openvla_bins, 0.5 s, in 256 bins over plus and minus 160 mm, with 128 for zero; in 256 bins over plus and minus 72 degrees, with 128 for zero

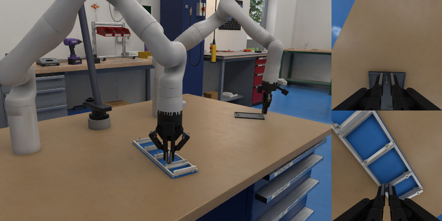R 10 137 864, -2 96 27, 99 4 -10, 6. L 512 -8 1427, -8 96 28, -18 26 -95, 13. Camera 408, 1 -96 -26

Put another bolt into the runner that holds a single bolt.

131 128 127 128 183 143 0 128 128 128 128 128 128 39
